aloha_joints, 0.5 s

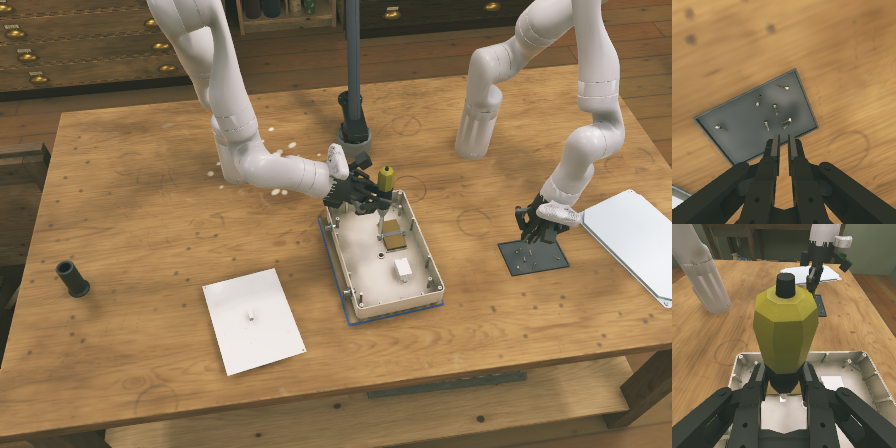R joints -1 33 -17 130 -83 49 -23, 353 -5 184, -6 84 -53, 100 8 1, 33. L joints -13 32 -3 117 -10 34 40, 428 355 68, -3 -13 -99, -37 -92 13, 9. Camera 1148 -214 1131, -61 8 -79, 14 99 0
[-0.220, 0.555, -0.060, 2.050, -0.169, 0.594, 0.694, 0.11, -0.016, 0.570, -0.290, 2.261, -1.452, 0.847, -0.400, 0.39]

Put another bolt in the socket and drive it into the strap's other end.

[-0.014, 0.583, 0.114, 2.062, -0.097, 0.540, 0.415, 0.12, -0.018, 0.569, -0.290, 2.261, -1.452, 0.849, -0.400, 0.28]
